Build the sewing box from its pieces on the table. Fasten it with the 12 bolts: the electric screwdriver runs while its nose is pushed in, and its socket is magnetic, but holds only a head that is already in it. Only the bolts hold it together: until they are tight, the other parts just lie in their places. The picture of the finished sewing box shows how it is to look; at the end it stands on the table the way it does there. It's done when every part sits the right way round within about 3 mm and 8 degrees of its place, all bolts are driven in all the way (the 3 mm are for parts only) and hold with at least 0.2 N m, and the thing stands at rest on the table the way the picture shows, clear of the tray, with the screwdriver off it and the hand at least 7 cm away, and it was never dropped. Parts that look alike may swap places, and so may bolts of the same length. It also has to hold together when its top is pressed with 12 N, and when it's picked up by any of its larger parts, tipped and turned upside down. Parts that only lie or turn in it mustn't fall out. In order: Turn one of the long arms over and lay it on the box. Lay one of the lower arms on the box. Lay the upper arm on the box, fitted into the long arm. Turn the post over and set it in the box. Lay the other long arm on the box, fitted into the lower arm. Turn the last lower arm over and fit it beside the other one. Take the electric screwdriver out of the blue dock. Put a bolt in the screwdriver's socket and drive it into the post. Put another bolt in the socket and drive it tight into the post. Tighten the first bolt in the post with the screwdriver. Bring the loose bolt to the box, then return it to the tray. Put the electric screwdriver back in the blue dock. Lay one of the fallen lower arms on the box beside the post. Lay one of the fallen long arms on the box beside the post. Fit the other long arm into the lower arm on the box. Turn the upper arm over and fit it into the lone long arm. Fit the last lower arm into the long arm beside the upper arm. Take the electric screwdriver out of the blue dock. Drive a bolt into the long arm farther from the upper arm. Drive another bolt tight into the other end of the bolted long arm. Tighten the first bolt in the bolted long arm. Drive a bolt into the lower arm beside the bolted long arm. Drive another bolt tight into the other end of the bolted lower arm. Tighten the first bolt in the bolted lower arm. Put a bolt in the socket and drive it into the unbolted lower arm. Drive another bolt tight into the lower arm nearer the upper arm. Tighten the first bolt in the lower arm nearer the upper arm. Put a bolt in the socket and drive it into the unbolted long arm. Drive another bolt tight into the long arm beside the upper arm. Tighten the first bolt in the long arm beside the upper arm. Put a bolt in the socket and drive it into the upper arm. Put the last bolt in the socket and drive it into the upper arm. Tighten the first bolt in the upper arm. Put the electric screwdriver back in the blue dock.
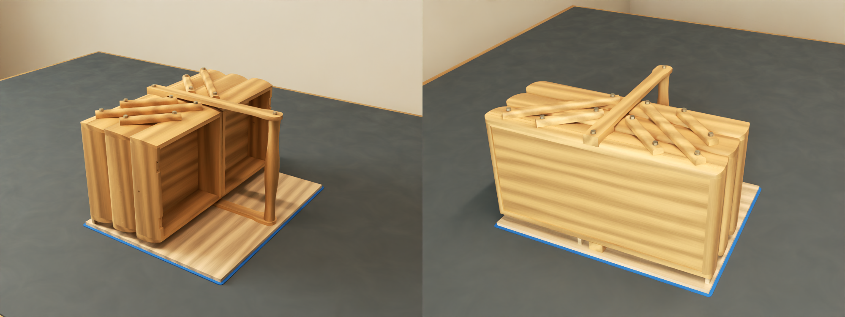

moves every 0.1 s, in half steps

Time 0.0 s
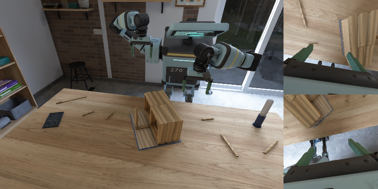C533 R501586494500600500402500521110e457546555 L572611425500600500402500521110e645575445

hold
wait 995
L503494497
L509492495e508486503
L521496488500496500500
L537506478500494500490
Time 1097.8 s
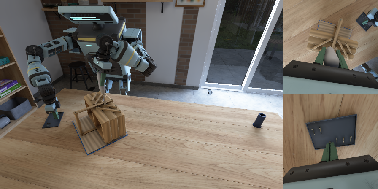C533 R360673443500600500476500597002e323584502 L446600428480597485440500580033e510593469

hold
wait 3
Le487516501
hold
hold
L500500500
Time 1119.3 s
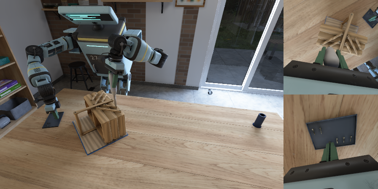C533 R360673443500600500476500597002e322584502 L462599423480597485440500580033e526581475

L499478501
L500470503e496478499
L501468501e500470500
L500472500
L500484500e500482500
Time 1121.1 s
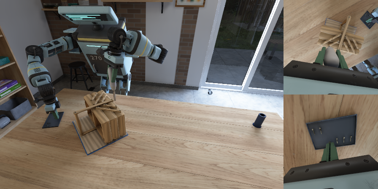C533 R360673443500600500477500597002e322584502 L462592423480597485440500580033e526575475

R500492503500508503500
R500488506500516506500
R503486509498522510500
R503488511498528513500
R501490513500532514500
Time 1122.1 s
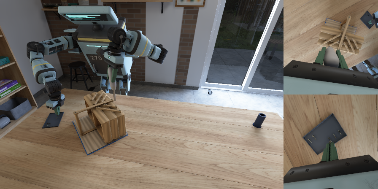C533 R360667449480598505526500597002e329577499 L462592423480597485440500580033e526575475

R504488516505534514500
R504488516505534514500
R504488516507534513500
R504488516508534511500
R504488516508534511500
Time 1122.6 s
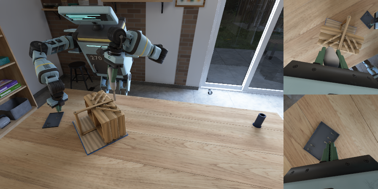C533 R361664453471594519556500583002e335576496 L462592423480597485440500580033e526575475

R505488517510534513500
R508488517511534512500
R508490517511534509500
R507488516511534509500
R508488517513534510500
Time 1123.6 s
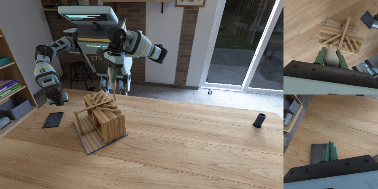C533 R365657462481581556595500532002e343582494 L462592423480597485440500580033e526575475

R511486514514534503500
R512486513516534502500
R515488513516534502500
R514486512514534500500
R514486512516534499500
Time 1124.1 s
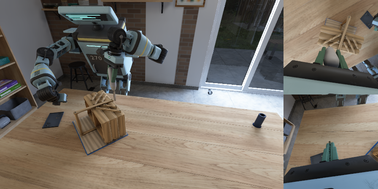C533 R369653466500572570600500499002e343585494 L462592423480597485440500580033e526575475

R515486510516534499500
R517486509514534497500
R517484506513534496500
R515484505514534495500e481502507
R517484503514534495500
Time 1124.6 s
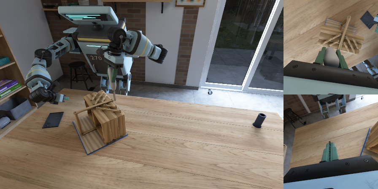C533 R373649468526561575595500467002e338588496 L462592423480597485440500580033e526575475

R517484500513534493500
R518484499514534492500
R517484498514534492500
R517484495511534492500
R519484493510536490500
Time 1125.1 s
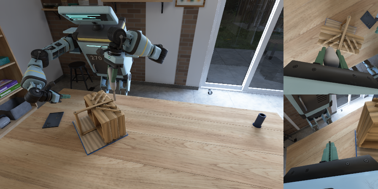C533 R379644468556548568577500436002e328590500 L462592423480597485440500580033e526575475

R517484492512536489500
R516484490510534487500
R516484488509534489500
R516486485509534489500
R514486483507534487500
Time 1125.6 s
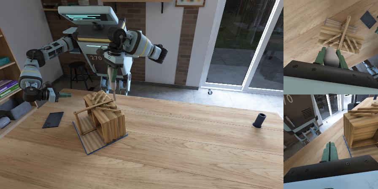C533 R383641465577537551555500417002e320591504 L462592423480597485440500580033e526575475

R513486485506534486500
R512486483506536486500
R510486482506536486500
R512486480503534486500
R512488480502534484500e470508529
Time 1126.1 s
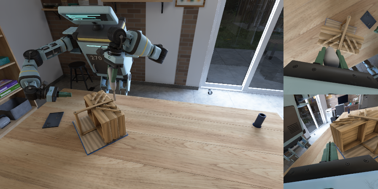C533 R387637460594523525525500403002e310594513 L462592423480597485440500580033e526575475

R510488479502534484500
R509488480502536484500
R507488479500536486500
R506488480500534486500
R509486480499530487500
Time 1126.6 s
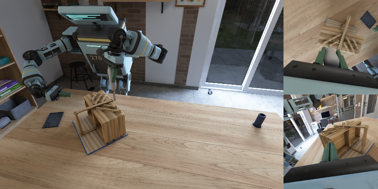C533 R390633454599509493493500400002e302598521 L462592423480597485440500580033e526575475

R512488483497524489500
R512490486497518491500
R511492492499512496500
R507494496
R504496499
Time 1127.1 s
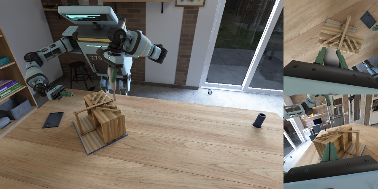C533 R393631451598503478478499402002e301602524 L462592423480597485440500580033e526575475

hold
hold
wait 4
L497498503
L483498508
L466496513
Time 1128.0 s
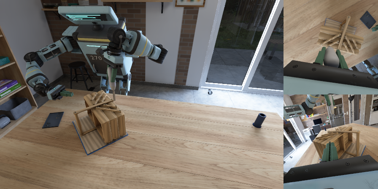C533 R393630451598503478478499402002e301602524 L459592424480597485440500580033e524575474

L440494521
L420494530
L409494535
L407492536e441482482
L407492536e445466486
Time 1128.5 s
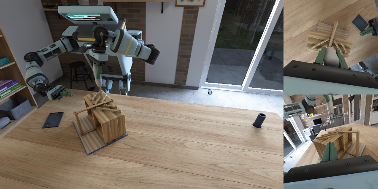C533 R393631451598503478478500402002e301602524 L439591431480597485440500580033e512573469

L407492536
L407494536
L407488534e428480492
L407494534
L406494535
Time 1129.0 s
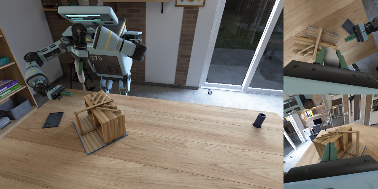C533 R393630451598503478478499402002e301602524 L413589440480597485440500580033e493567466

L409494535
L410496534
L422498531e432486510
L437500524
R500500500 L462502515
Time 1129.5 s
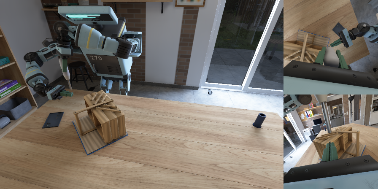C533 R393630451598503478478499402002e301602524 L391589448480597485440500580033e473564467

L481504507
hold
hold
L501498501
hold
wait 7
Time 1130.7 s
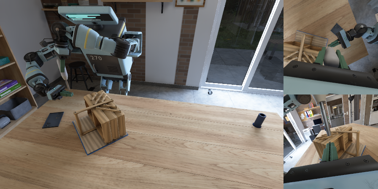C533 R393631451598503478478500402002e301602524 L388590449480597485440500580033e471564467

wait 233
L501500501
L506508503
L511514506
L510516504
L504516501
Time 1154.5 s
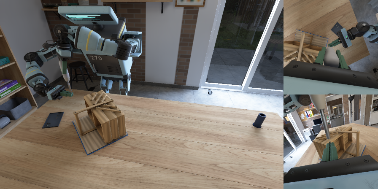C533 R393631451598503478478500402002e301602524 L390593450480597485440500580033e473566467

L500518500
L500516500
L500512500
L500510500
L500510500
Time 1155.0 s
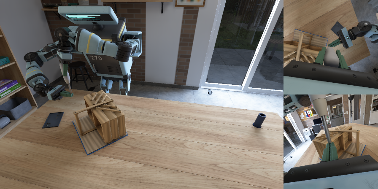C533 R393631451598504478478500402002e301602524 L390596450480597485440500580033e474568466

L500510500
L500510500
L500510500
L500512500
hold
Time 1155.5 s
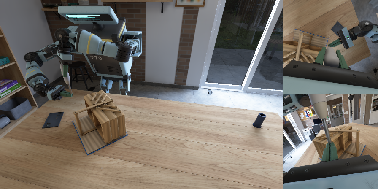C533 R393631451597504478478500402002e301602524 L390597450480597485440500580033e474569466

L500510500
L500508500
hold
hold
hold
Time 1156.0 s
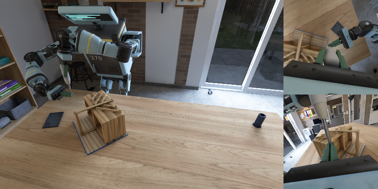C533 R393631451597504478478500402002e301602524 L390597450480597485440500580033e474569466

hold
hold
hold
hold
hold
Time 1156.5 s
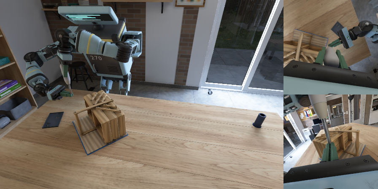C533 R393631451597504478478500402002e301602524 L390597450480597485440500580033e474569466

L500500500
L500490500
L499492501
R499500501499500499524
hold
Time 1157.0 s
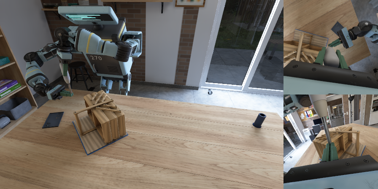C533 R393630451598503478478499402017e301602524 L390596450480597485440500580033e473568466

hold
hold
hold
hold
L500496500
R496500501 L501482499
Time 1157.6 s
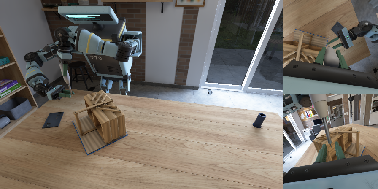C533 R393631451598503478478499402026e301602524 L390596450480597485440500580033e473568466

R491500503 L503466500
R483500505501498501500 L517464503e513476502
R476502507503496506500 L537472504
R470502506503492511500 L564486503
R470506506502486517500 L585498504
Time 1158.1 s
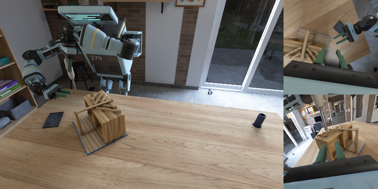C533 R387631453598509483483499402026e299599525 L400590451480597485440500580033e480565466

R469508502504480524500 L595504506
R473508501505478528500 L596504505e593512502
R473508501504476530500 L599504505
R472508499501476530500 L599506508
R472510497499476531500 L595508506
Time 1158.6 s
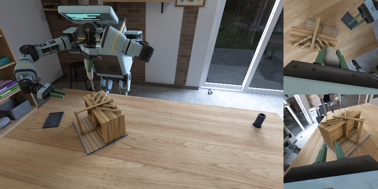C533 R378633452594535503504499400026e302587519 L427591453480597485440500580033e505570467

R473510495498476530500 L589506506
R473510495497476528500 L571510504
R473512495495478530497 L547514502
R472512494495478530500 L523512500
R472512491495476530496 L507508502
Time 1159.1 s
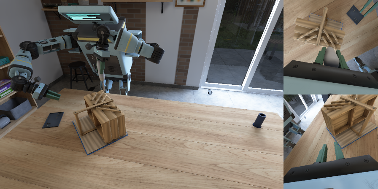C533 R371637451578559520526500403021e310579511 L440595454480597485440500580033e521574472

R471512490492476530500
R473514490491476528500 L500500500
R472514488490476527500
R473516487488478528497
R473518487488478528500
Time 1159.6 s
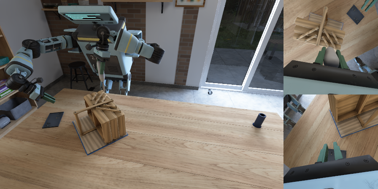C533 R363641447554579528546500411018e319575504 L440595454480597485440500580033e521574472

R475518485487476527497
R476522487485476525500
R476522487483476525500
R478522485481478524500
R478520485481478524497
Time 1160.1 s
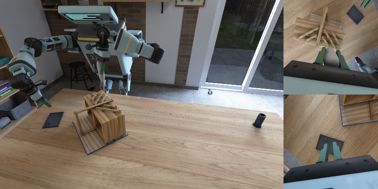C533 R357647443528593523565500424012e324572501 L440595454480597485440500580033e521574472

R480524485481476524500
R480524485480476522500
R482524487478478521500e489498505
R483524488477478519500 Le504494501
R485522490480476517500
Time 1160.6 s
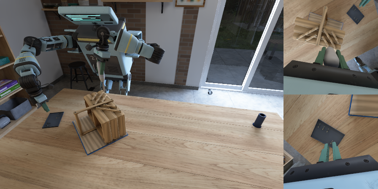C533 R352653439506600507580500440012e324570502 L440595454480597485440500580033e521574472

R487514490481472512500
R492520497489468508500
R493512496493468504500
R496508496496466501500
R497508497500464500500
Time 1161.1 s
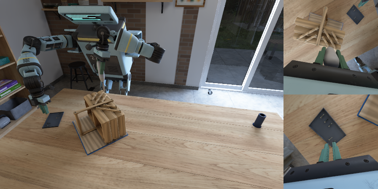C533 R350657438500600499595500468012e323569502 L440595454480597485440500580033e521573472

R497508500500462500500
R497508500500462500500
R497508500500462500500
R497508500500464500500
R497508500500464500500
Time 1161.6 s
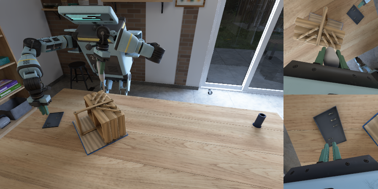C533 R349659437500600500600500503012e322572502 L440595454480597485440500580033e521573472

R497508500500462500500
R497508500500462500500
R497508497500462500500
R497508497500462500500
R497508500500464500500
